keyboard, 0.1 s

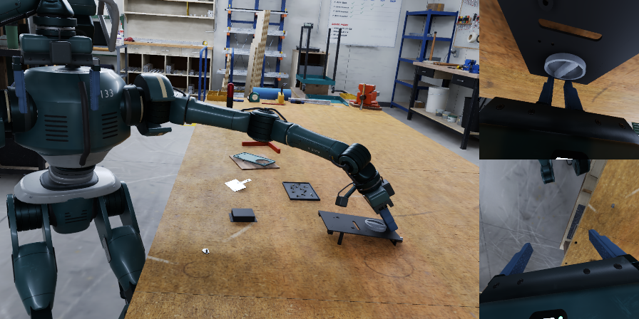R -316 159 777, 0 100 0, 86 0 52, 110. L 424 470 1025, 57 82 1, -2 0 100, 20. Base. Camera 511, 2 30 95, 100 -6 0

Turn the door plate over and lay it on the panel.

L> a1 r1
